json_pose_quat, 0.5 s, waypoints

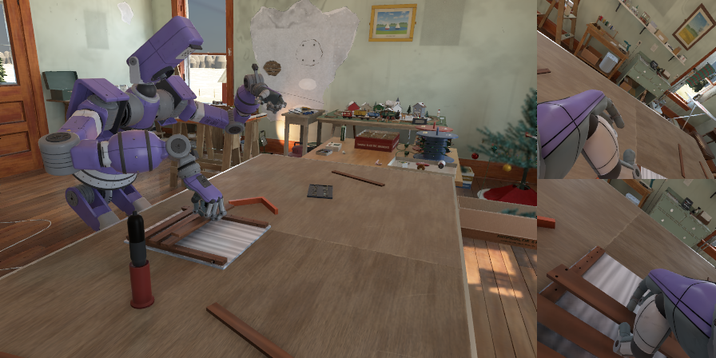R 542 -265 806, -11 0 -99, 99 -1 -11, 11, tips 18 28 107, 18 64 108, 6 45 63, -10 43 56. L 536 163 1092, 17 -92 -34, -94 -26 22, 23, tips 17 -21 106, 17 -73 107, 6 -44 74, -10 -40 66. Base. Camera 1098 -1106 1237, -38 88 -29, 91 41 2
{"right": {"position": [0.542, -0.265, 0.806], "rotation": [0.040, -0.709, -0.703, 0.039], "gripper": 0.011, "thumb": [0.018, 0.028, 0.107], "index": [0.018, 0.064, 0.108], "middle": [0.006, 0.045, 0.063], "ring": [-0.010, 0.043, 0.056]}, "left": {"position": [0.536, 0.163, 1.092], "rotation": [0.414, 0.688, -0.447, 0.395], "gripper": 0.023, "thumb": [0.017, -0.021, 0.106], "index": [0.017, -0.073, 0.107], "middle": [0.006, -0.044, 0.074], "ring": [-0.010, -0.040, 0.066]}, "base": [0.000, 0.000, 0.000]}

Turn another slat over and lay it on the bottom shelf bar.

{"right": {"position": [0.542, -0.266, 0.800], "rotation": [0.044, -0.711, -0.701, 0.040], "gripper": 0.000, "thumb": [0.017, 0.033, 0.104], "index": [0.018, 0.057, 0.105], "middle": [0.007, 0.045, 0.063]}, "left": {"rotation": [0.416, 0.685, -0.447, 0.397], "gripper": 0.024, "thumb": [0.016, -0.021, 0.107], "index": [0.017, -0.074, 0.108], "middle": [0.006, -0.043, 0.074], "ring": [-0.010, -0.040, 0.065]}}
